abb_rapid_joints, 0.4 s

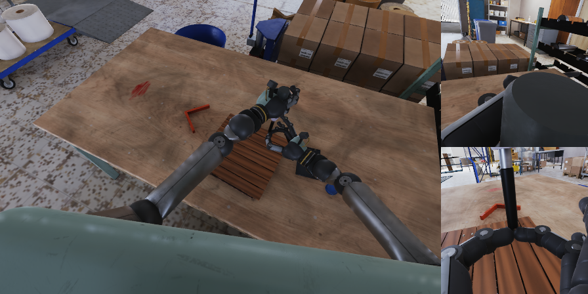R joints 6 37 -31 87 -19 26 118, 580 -118 156, 61 79 -3, 80 -61 0, 0, tips 0 -10 129, 23 78 145, 0 7 131, -23 78 145. L joints 16 0 -37 94 -6 -13 103, 640 -161 321, 74 -67 3, -67 -74 3, 0, tips 0 -3 137, 23 31 54, 0 16 78, -23 34 49. Torso joints 817. Base. Camera 122 7 768, 51 7 -86, 14 -99 0
T_ROB_R: MoveAbsJ [6.5,37.4,-30.8,87.3,-18.7,26.3,117.8], vmax, fine, tool0;
T_ROB_R: g_MoveTo 0.0;
T_ROB_R: Set_thumb [0.0,-9.6,128.8];
T_ROB_R: Set_index [23.0,78.3,144.7];
T_ROB_R: Set_middle [0.0,7.0,130.6];
T_ROB_R: Set_ring [-23.0,78.3,144.8];
T_ROB_L: MoveAbsJ [16.1,0.4,-37.0,93.7,-5.9,-13.2,103.3], vmax, fine, tool0;
T_ROB_L: g_MoveTo 0.0;
T_ROB_L: Set_thumb [0.0,-3.3,137.3];
T_ROB_L: Set_index [23.0,31.2,53.6];
T_ROB_L: Set_middle [0.0,16.1,78.4];
T_ROB_L: Set_ring [-23.0,34.2,48.6];
Set_torso [816.5];
Set_base [0.0,0.0,0.0];

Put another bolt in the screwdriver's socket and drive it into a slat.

T_ROB_R: MoveAbsJ [6.5,37.5,-30.7,87.5,-18.7,26.2,117.9], vmax, fine, tool0;
T_ROB_R: g_MoveTo 18.3;
T_ROB_R: Set_thumb [0.0,-20.4,129.7];
T_ROB_R: Set_index [23.0,96.8,133.9];
T_ROB_R: Set_middle [0.0,15.4,130.6];
T_ROB_R: Set_ring [-23.0,94.5,135.9];
T_ROB_L: MoveAbsJ [15.9,0.4,-37.0,93.6,-5.8,-12.7,103.2], vmax, fine, tool0;
T_ROB_L: Set_thumb [0.0,-17.7,130.6];
T_ROB_L: Set_index [22.0,-9.7,20.6];
T_ROB_L: Set_middle [1.0,-11.8,19.5];
T_ROB_L: Set_ring [-22.0,-11.8,18.7];
Set_base [0.1,0.0,0.0];
